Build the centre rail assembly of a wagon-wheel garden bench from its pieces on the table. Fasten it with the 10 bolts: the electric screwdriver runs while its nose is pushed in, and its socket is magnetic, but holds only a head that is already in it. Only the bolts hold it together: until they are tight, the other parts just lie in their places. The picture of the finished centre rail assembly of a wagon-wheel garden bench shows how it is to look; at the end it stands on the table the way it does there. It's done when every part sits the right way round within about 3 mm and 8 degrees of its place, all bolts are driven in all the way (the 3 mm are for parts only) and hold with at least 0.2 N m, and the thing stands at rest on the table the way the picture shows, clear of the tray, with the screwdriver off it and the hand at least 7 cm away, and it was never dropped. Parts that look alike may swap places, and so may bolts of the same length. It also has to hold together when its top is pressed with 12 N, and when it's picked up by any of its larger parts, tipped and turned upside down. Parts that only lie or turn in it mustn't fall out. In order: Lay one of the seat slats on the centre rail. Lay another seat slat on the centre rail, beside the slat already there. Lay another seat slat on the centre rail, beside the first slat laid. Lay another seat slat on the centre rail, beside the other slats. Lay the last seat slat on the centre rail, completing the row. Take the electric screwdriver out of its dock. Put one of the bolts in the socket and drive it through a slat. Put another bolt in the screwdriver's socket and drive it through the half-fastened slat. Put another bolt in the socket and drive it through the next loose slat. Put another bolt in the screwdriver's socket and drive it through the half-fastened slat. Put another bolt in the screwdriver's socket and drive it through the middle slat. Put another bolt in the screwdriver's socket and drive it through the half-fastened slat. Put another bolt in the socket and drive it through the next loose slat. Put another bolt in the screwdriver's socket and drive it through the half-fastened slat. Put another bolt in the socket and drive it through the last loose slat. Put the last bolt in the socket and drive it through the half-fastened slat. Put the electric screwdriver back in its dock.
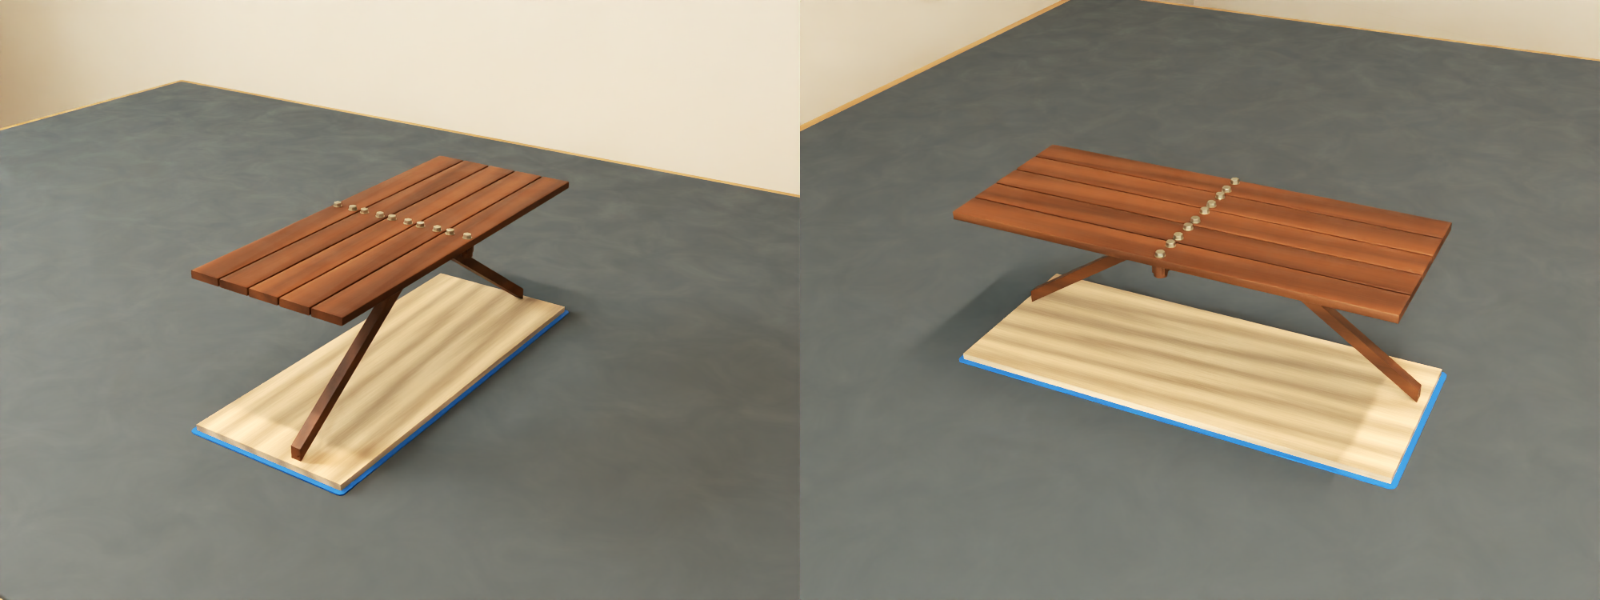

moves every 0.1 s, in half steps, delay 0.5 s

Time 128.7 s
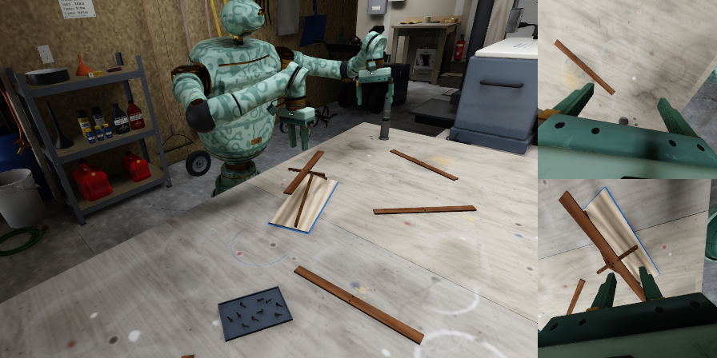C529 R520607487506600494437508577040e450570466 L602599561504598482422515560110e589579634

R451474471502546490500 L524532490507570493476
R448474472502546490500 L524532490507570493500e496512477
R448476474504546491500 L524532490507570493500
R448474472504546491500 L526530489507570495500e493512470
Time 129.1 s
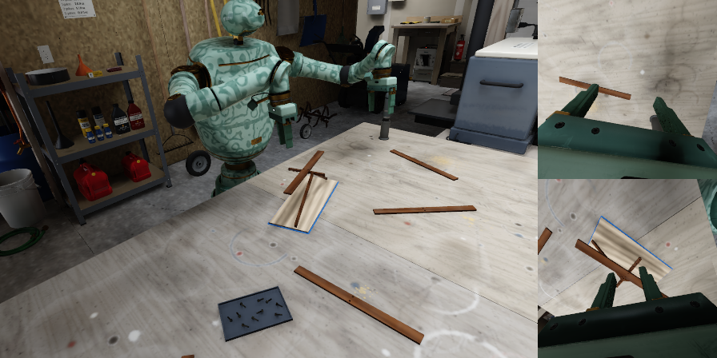C529 R509602481510599491468512594040e437564463 L608607558502599485463515592080e588584629

R449474470504546489505 L526532489507570495500
R452474473506544489500 L527530487507570495500
R458474476506542491500 L527530487507568497500
R463478479506536491497 L526530489507566497500
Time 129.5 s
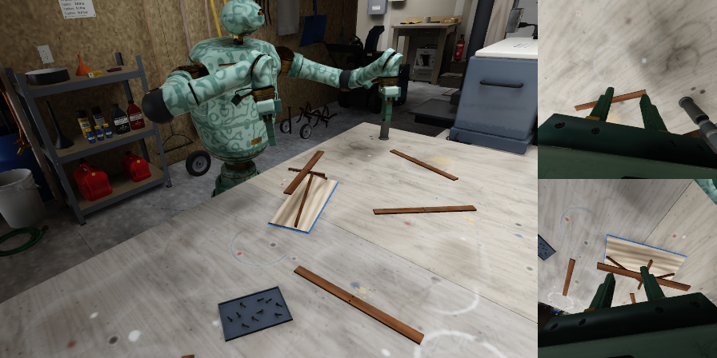C529 R499596474513598488503512599044e424560462 L613614556500600490514510599046e587587623

R471484482503528492500 L524526492505556497500
R478490488503520494500 L517518495504540499500
R487494494500512498500 L511510498502524498500
hold
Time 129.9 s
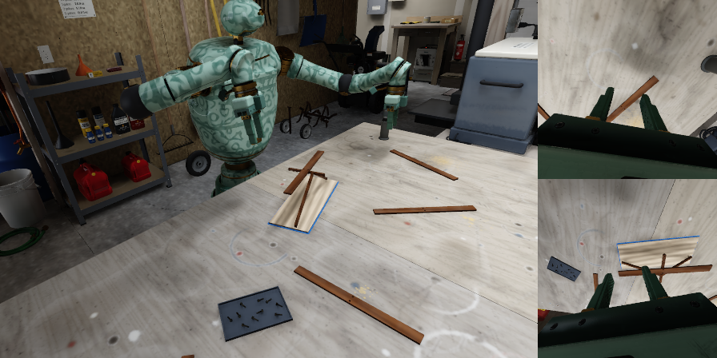C529 R488591468517598486537507593049e410557464 L619621554499600496561504579046e585590615

hold
hold
hold
hold
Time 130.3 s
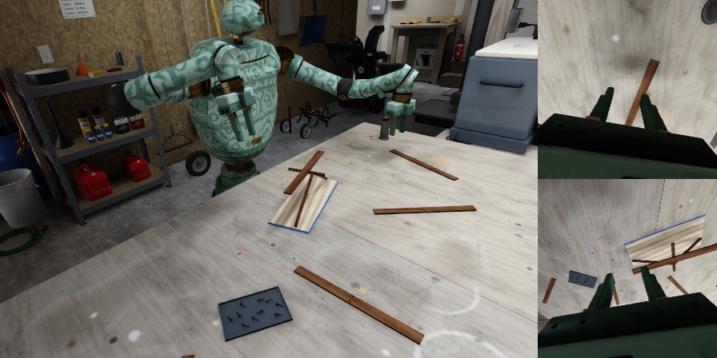C529 R482587464520597485557501582046e402555466 L624627552498600501588502548046e583593607

hold
hold
hold
B502501500
B506505500
